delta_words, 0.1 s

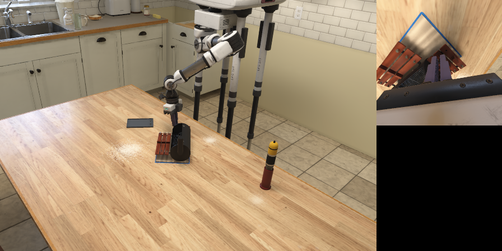R -39 816 1439, 12 99 -7, 51 0 86, 6. Base. Camera 891, 2 50 87, 100 -4 0

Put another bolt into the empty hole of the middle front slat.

R down 6 tipaway 0 close 2
